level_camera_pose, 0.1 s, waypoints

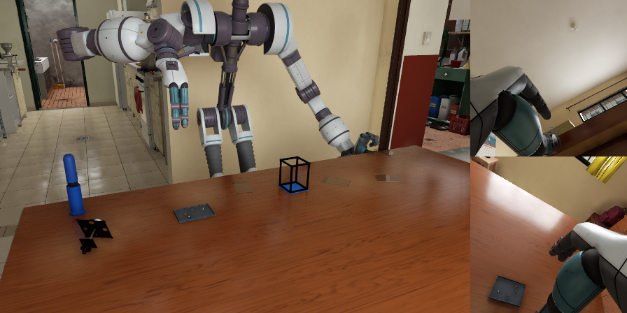R -164 228 1013, 0 100 0, 23 0 -97, 119, tips 21 -13 152, 30 130 154, 6 130 155. L 690 521 1634, 28 0 -96, 0 100 0, 16, tips 21 -33 153, 23 -83 154, 9 -54 93. Base. Camera 522, 0 33 94, 100 0 0
R459557503500600500523500403119t500500500i500500500m500500500 L672630659528500404500600500016t500500500i500500500m500500500 B500500500

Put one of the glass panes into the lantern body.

L674630655528500404500600500016 B501500500
